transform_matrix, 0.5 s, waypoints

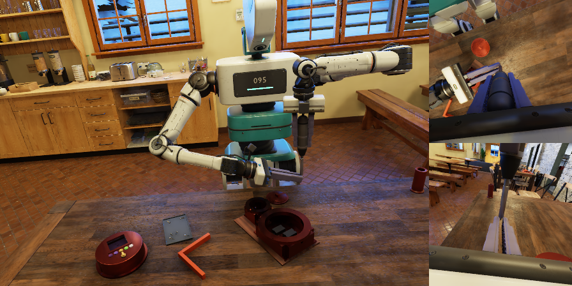R 331 108 149, 0 96 -27, 100 0 0, 7. L 329 120 288, 0 0 -100, 19 98 0, 36. Base. Camera 1256 -121 718, -91 -7 -40, -3 99 -10
right matrix: 0.002 1.000 0.001 0.331 0.269 -0.002 0.963 0.108 0.963 -0.002 -0.269 0.149; gripper: 0.007
left matrix: -0.981 0.192 0.003 0.329 0.192 0.981 -0.001 0.120 -0.003 -0.001 -1.000 0.288; gripper: 0.036
base: 0.000 0.000 0.000

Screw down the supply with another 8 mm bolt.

right matrix: 0.003 1.000 0.001 0.330 0.270 -0.002 0.963 0.095 0.963 -0.002 -0.270 0.149; gripper: 0.009
left matrix: -0.981 0.193 0.004 0.329 0.193 0.981 -0.002 0.120 -0.004 -0.001 -1.000 0.289; gripper: 0.000
